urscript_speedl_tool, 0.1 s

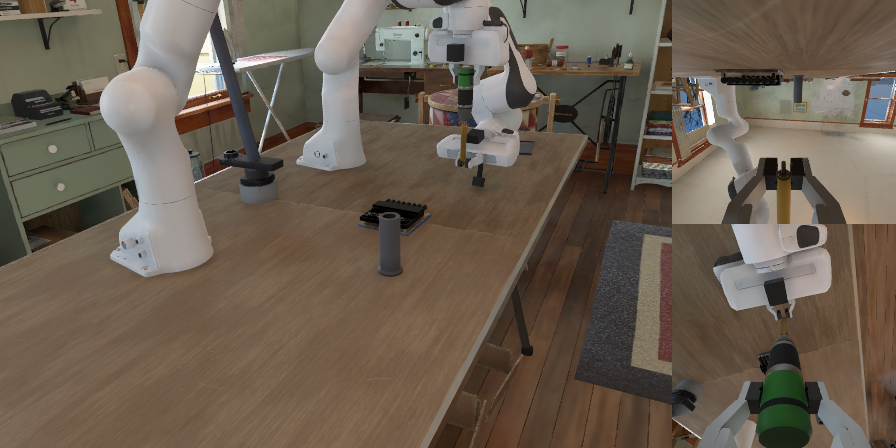R 290 196 1270, 2 100 2, 64 0 -77, 35. L 297 401 1279, -61 22 -76, 78 0 -62, 11. Camera 1251, -2 39 92, 100 6 0

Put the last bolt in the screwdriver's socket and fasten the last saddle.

speedl(in_tool([0.000, 0.000, 0.000, 0.00, 0.00, 0.00]), a=5) # right
rq_move(175) # right
speedl(in_tool([0.009, -0.003, -0.065, 0.00, 0.00, 0.00]), a=5) # left
rq_move(199) # left
